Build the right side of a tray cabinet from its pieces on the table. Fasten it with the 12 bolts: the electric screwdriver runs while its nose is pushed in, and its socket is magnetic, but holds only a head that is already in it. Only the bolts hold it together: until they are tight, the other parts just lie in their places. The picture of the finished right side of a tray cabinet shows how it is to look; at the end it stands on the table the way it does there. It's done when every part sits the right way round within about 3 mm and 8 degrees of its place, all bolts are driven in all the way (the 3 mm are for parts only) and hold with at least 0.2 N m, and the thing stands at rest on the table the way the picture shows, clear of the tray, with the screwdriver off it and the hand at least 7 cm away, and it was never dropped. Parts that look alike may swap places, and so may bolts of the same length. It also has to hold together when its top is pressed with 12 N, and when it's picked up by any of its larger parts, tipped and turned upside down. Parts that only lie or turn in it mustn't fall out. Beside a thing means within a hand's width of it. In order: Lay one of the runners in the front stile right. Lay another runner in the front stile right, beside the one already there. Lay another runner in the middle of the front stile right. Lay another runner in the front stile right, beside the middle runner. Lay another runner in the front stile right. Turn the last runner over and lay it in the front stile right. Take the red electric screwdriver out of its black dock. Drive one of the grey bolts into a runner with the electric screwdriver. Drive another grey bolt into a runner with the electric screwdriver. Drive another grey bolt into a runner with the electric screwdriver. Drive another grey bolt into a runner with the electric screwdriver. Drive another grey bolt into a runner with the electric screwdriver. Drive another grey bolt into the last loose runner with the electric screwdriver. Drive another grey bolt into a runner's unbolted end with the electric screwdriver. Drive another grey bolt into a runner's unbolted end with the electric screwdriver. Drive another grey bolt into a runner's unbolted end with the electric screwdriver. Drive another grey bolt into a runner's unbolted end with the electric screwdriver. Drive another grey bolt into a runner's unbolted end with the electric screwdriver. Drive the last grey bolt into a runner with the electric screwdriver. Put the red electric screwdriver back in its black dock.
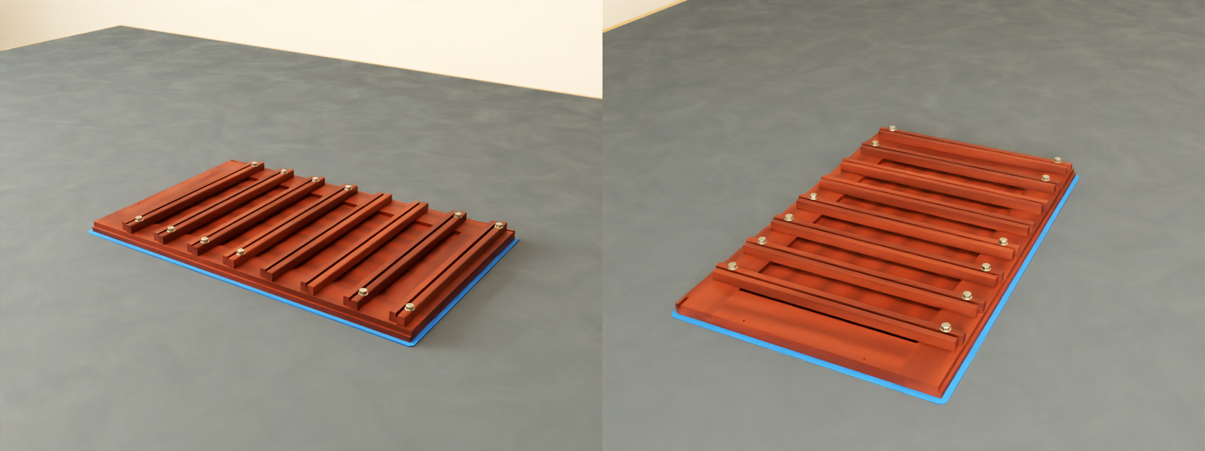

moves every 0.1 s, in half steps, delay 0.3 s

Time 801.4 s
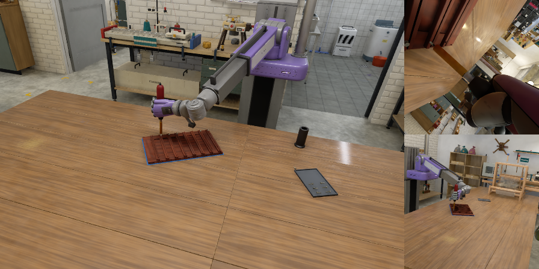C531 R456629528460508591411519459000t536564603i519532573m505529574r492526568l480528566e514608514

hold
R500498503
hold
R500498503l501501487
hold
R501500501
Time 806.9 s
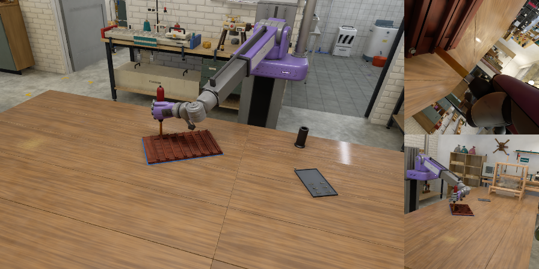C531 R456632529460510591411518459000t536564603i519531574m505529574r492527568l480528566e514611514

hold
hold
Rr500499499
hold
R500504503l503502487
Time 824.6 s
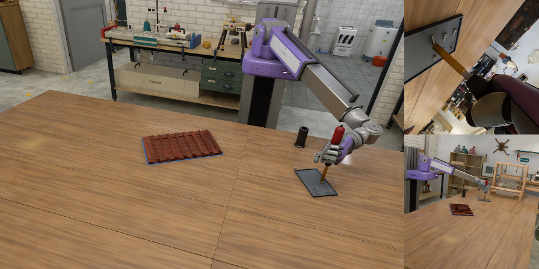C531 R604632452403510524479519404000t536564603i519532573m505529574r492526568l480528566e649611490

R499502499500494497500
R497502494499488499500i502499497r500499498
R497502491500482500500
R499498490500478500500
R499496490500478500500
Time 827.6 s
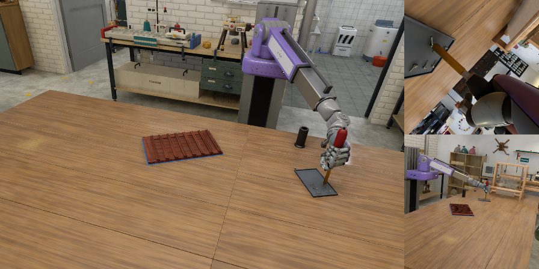C531 R608632438413510451550519415000t536564603i519531573m505529574r492526568l480528566e631610509

hold
Rr500499499
hold
Rl502501487
hold
hold
Rr500500498
hold
Ri501499497
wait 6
Rr499501498
hold
hold
hold
hold
hold
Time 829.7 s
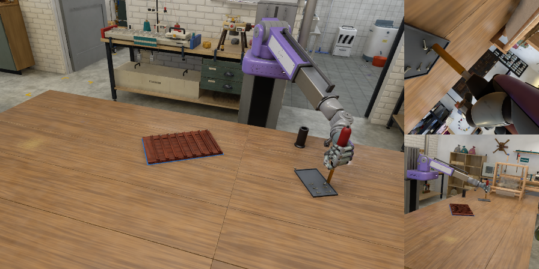C531 R610631438413510451550519415000t536564603i519531574m505529574r492526568l480528566e632609509

Rr500500499
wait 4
Rr500499499
hold
Rl501501487
Rr500500498
hold
R497496506500506497500
R496496510500516497500l502501487
R497498514501528499500
R495498518500536500500
R494498520500542500500
R491498520501544499500
R493498518501542499500
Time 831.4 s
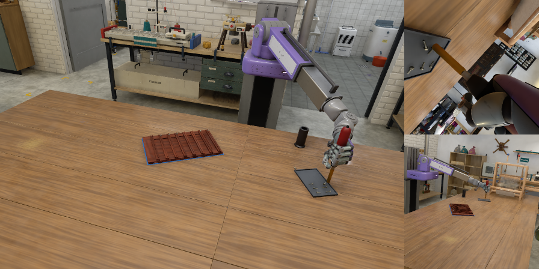C531 R609631441407510465536519409000t536564603i519531574m505529574r492526568l480528566e638609506

R493496518501542499500
R494496517500542500500
R494494517500544500500
R493496515500542500500
R493498515501538499500
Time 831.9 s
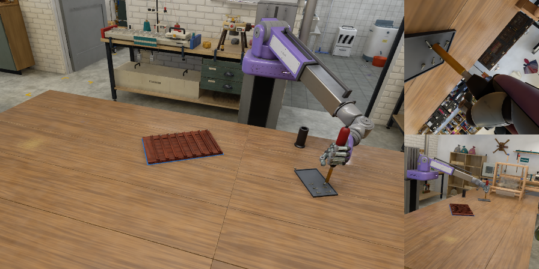C531 R607632446401511497505519402000t536564603i519531574m505529574r492526568l480528566e645610498

R494502514501528499500i501499496
R497506508
R499508504
R499508501499502499500
R499504499499498499500
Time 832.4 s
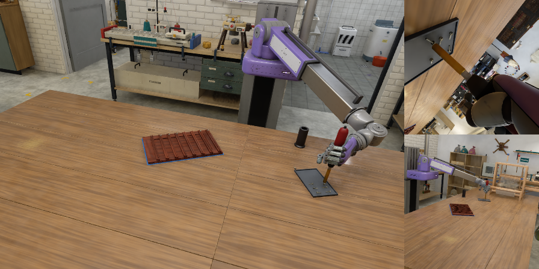C531 R606632451404510525477519405000t536564603i519531574m505529574r492526568l480528566e651610487

R499498496499490499500
R499498493499482499500
R500498492499478499500
R500498492500478500500
R500498492500478500500r500501499
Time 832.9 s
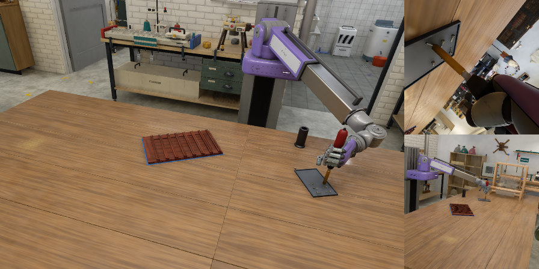C531 R606634449403511520482519404000t536564603i519531573m505529574r492526568l480528566e650612488

R500498492500476500500
R500498492499474499500
R503498492499476499500
R502498493500476500500r500500499
R503498492500476500500
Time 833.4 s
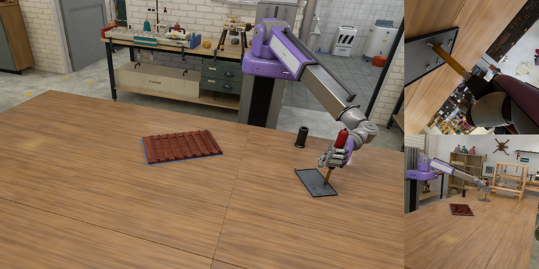C531 R606634446401511503499519402000t536564603i519531574m505529574r492526568l480528566e648612493

R500498492500476500500
R500498492499476499500
R502498493499476499500
R504496493500476500500
R504496493499476501500
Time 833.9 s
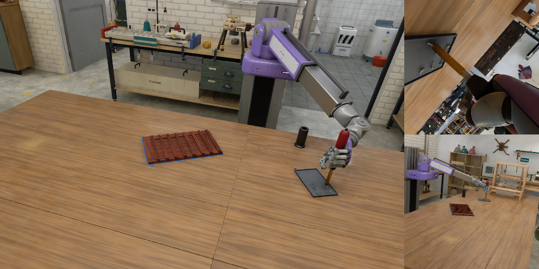C531 R607634442402511481521519404000t536564603i519531573m505529574r492526569l480528566e642611501

R506498494500476500500r500499498
R506498494499476499500
R504498496499476499500
R504500496499478499500
R503498506500482500500
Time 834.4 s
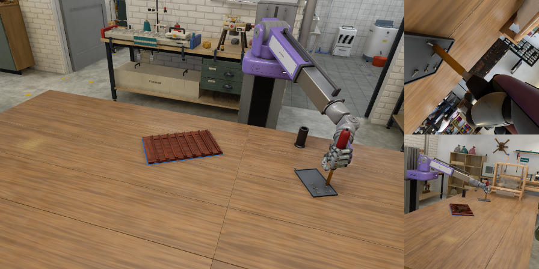C531 R609634440408511462540519410000t536564603i519531573m505529574r492526568l480528566e636611506

R501498518
R498498530500496500500
R498498535
R498498538
R499500537
